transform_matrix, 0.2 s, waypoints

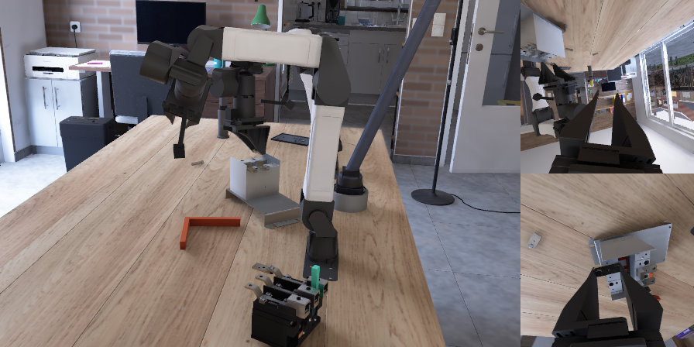R 245 -20 893, -5 11 -99, -64 76 12, 39. L 388 225 1014, 30 -83 -48, 94 17 30, 27. Camera 65 1336 1302, 12 -94 -33, -99 -14 3
right matrix: -0.763 -0.644 -0.050 0.245 -0.645 0.756 0.115 -0.020 -0.036 0.120 -0.992 0.893; gripper: 0.039
left matrix: 0.162 0.940 0.301 0.388 0.537 0.172 -0.826 0.225 -0.828 0.295 -0.477 1.014; gripper: 0.027

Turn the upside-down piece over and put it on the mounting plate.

right matrix: -0.763 -0.645 -0.049 0.245 -0.646 0.755 0.116 -0.019 -0.038 0.120 -0.992 0.893; gripper: 0.029
left matrix: 0.162 0.940 0.299 0.388 0.538 0.170 -0.826 0.225 -0.827 0.295 -0.478 1.014
